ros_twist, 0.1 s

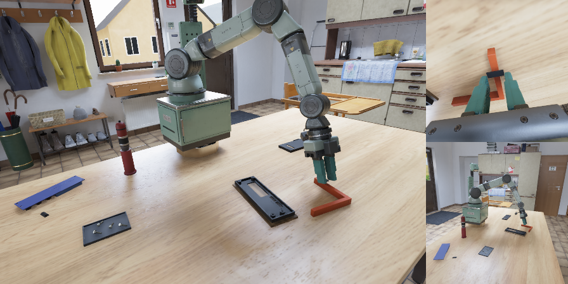R 548 138 801, 33 -7 -94, 22 98 0, 28. Camera 888 -491 1195, -78 50 -37, 56 82 -6

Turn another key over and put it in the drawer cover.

twist: {linear: {x: -0.001, y: -0.014, z: 0.080}, angular: {x: 0.01, y: -0.01, z: -0.08}}
gripper: {position: 0.025}
